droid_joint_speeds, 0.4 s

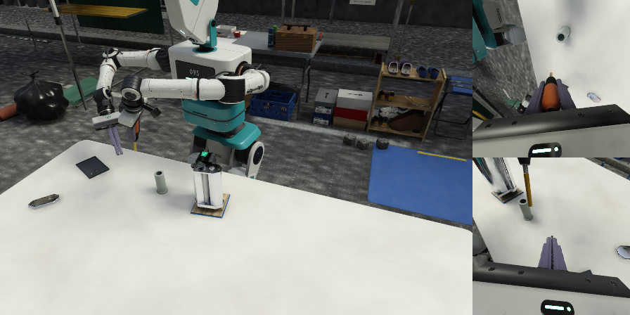R joints 67 80 -83 120 -80 37 -26, 442 -209 126, 35 60 -71, 83 -56 -6, 2. L joints 106 16 -97 76 -49 76 -14, 460 -53 275, -21 -45 -87, 90 26 -35, 29. Torso joints 338. Base. Camera 1114 838 887, -68 -45 -58, -54 84 -2

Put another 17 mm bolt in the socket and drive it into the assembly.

[0.13, -0.15, -0.21, 0.13, 0.11, -0.29, -0.32, 1.00, 0.03, 0.00, -0.05, 0.02, 0.05, -0.04, -0.01, 0.85, -0.002, 0.000, 0.000, 0.000]
